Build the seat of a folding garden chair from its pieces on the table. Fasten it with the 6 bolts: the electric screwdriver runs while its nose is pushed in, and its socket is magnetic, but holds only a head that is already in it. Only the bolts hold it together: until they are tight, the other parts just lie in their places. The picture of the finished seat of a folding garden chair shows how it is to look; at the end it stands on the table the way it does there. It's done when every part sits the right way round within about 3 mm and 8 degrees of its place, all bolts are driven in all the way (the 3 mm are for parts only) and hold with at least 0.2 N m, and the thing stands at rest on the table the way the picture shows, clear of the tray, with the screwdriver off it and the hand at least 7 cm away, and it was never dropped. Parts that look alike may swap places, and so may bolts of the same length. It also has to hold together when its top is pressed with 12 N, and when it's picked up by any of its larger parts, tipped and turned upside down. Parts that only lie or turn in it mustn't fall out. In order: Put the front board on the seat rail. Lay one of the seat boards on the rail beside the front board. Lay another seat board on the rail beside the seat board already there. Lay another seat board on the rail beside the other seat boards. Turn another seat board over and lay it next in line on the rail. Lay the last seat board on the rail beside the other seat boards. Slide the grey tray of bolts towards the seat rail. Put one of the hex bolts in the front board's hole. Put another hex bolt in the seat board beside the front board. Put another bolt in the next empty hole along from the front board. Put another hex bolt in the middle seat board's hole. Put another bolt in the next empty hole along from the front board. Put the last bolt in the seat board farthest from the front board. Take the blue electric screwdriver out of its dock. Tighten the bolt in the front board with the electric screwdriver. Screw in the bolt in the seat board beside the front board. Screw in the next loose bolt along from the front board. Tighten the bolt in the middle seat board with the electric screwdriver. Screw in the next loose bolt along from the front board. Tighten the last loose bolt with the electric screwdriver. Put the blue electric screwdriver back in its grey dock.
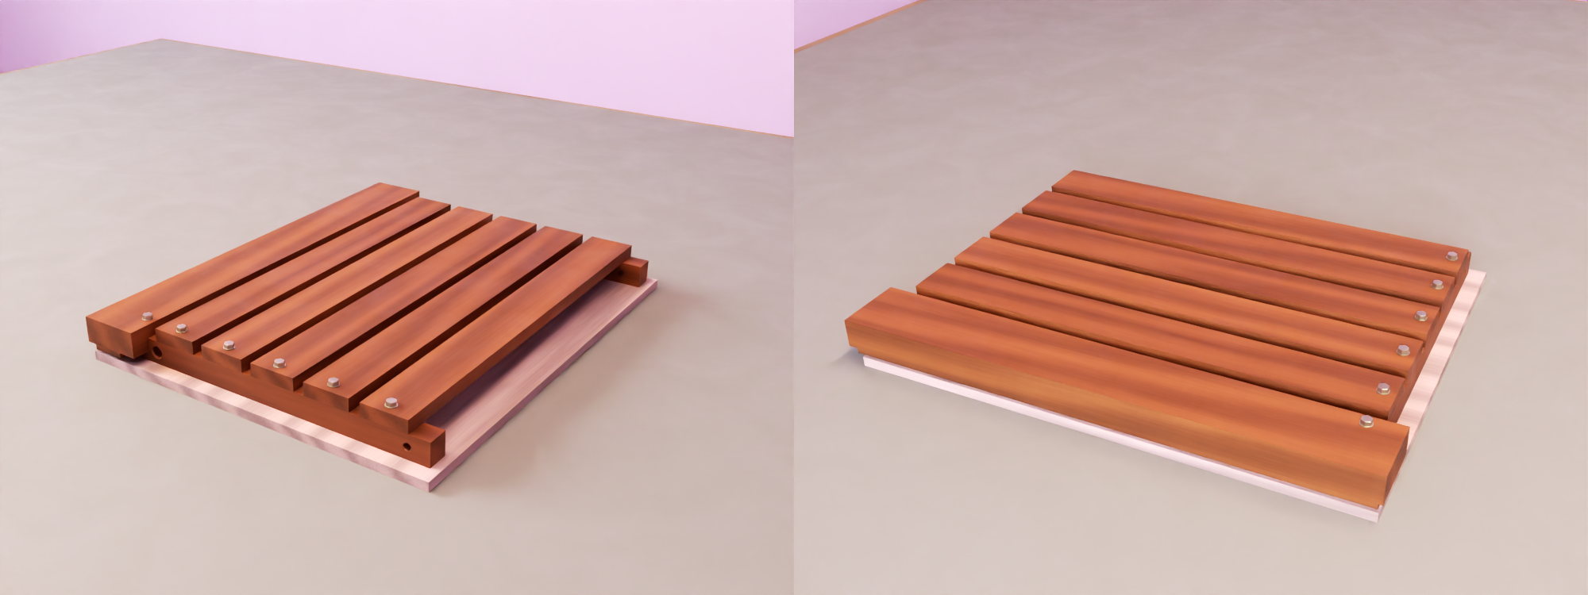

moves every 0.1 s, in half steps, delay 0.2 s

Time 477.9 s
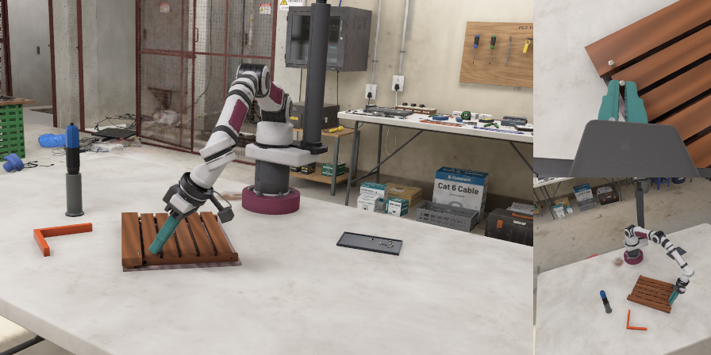C514 R448607518449585514530503595006

hold
hold
R498500500
hold
hold
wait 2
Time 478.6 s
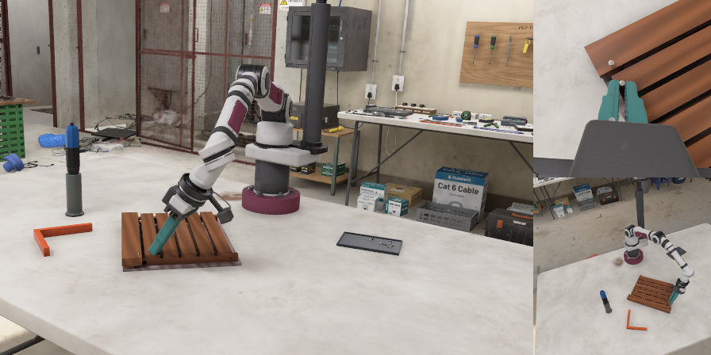C514 R448608518449585514530502595006

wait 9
R498500500500500500514
R498500500500500500506
hold
hold
hold
R502498498
R504492499
R506484499
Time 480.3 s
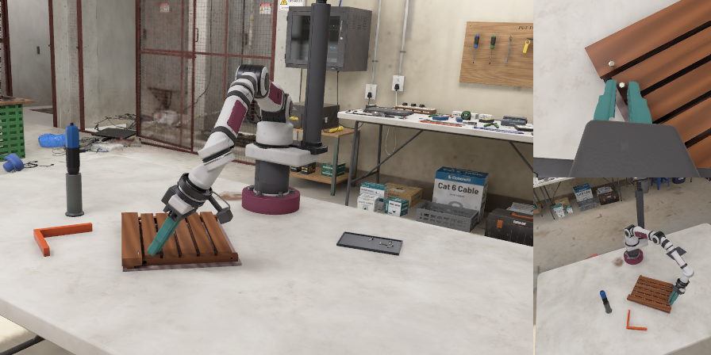C514 R447608518449585514530502595012

R508478499
R506478499
R504484499
R502492500
hold
